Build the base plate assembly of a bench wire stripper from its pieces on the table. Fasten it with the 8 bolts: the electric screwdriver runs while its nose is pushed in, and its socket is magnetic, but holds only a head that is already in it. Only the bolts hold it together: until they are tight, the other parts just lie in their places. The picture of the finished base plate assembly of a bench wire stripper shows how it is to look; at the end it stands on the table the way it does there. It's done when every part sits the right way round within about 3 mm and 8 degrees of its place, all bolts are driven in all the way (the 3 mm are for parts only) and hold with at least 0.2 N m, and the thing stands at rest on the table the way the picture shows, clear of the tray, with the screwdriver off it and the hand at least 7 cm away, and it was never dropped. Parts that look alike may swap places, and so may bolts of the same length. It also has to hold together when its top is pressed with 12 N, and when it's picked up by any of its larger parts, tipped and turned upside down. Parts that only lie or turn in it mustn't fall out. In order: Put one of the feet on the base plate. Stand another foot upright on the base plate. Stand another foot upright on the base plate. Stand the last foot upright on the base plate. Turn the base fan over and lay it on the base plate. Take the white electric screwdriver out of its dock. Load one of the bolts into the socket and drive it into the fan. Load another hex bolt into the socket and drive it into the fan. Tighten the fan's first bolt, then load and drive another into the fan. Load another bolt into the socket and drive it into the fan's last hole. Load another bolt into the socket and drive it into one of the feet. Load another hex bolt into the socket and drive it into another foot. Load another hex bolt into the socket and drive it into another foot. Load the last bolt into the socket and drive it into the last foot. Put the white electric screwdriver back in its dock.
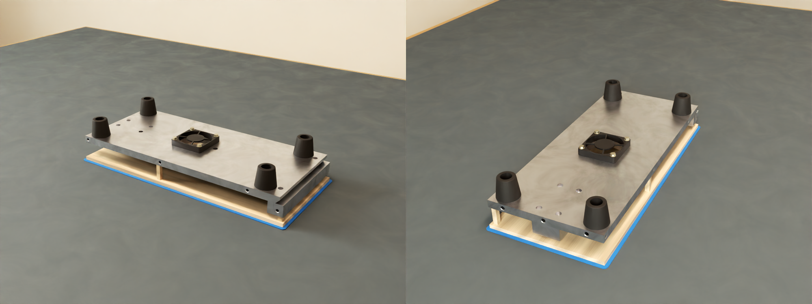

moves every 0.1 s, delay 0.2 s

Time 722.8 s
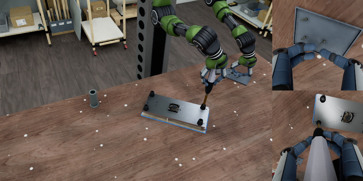C542 R587677459502600500400502507019t500483645i512520646m488518646e534636539 L651723530481598508589520460009t500513629i512488630m488488631e618638610

hold
hold
hold
hold
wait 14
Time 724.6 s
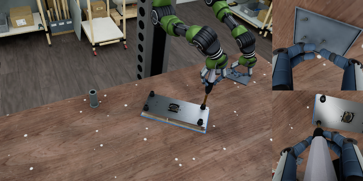C542 R587677459502600500400502507019t500483645i512520646m488518646e534636539 L651723530481598508589520460009t500513629i512488630m488488631e618638610

hold
hold
hold
hold
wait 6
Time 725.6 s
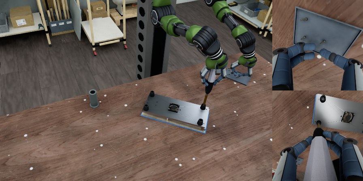C542 R587677459502600500400502507019t500483645i512520646m488518646e534636539 L651723530481598508589520460009t500513629i512488630m488488631e618638610

hold
hold
hold
hold
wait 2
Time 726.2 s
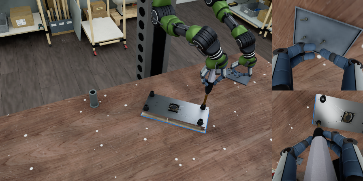C542 R587677459502600500400502507019t500483645i512520646m488518646e534636539 L651723530481598508589520460009t500513629i512488630m488488631e618638610

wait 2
R500500501
R500501502
R500502502
R500502502
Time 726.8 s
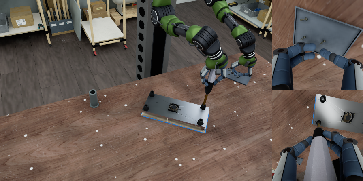C542 R587678459502600500400502507019t500483645i512520646m488518646e534636539 L651723530481598508589520460009t500513629i512488630m488488631e618638610

R500502502
R500502501
R500503501
R500503501
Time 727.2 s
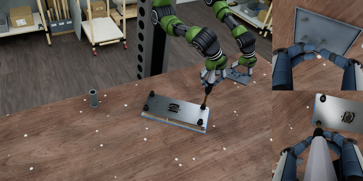C542 R587679459502600500400502507019t500483645i512520646m488518646e534636539 L651723530481598508589520460009t500513629i512488630m488488631e618638610

R500504501
R500503501
hold
hold
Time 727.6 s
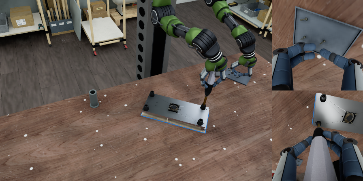C542 R587680459502600500400502507019t500483645i512520646m488518646e534636539 L651723530481598508589520460009t500513629i512488630m488488631e618638610

hold
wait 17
R500502501
R500503501
hold
